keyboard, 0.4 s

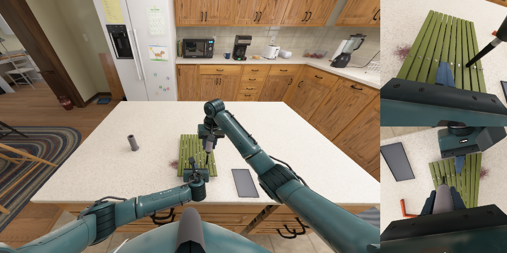R 89 450 409, 0 100 0, -100 0 -5, 34. L 26 583 386, 0 56 83, 100 0 0, 0. Base. Head 0 39. Camera 634, 0 63 78, 100 0 0

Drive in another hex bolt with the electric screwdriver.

R> f3 q14 x33
